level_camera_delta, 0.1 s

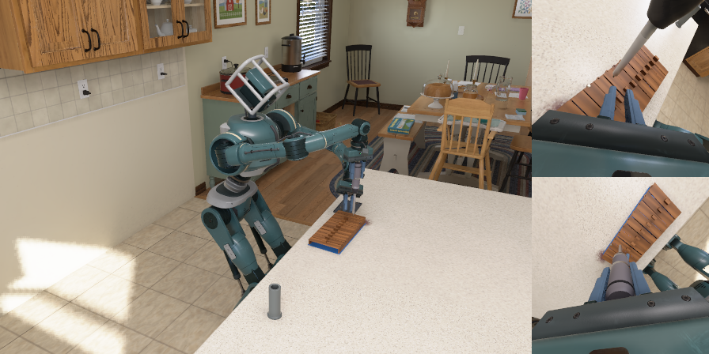R 373 720 1724, 0 100 0, -95 0 -31, 33. L 358 894 1761, -15 64 -75, -97 -23 -1, 16. Base. Camera 985, 0 39 92, 100 0 0

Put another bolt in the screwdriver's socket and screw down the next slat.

R504507498500480499468 L493503498517476501500 B500500500
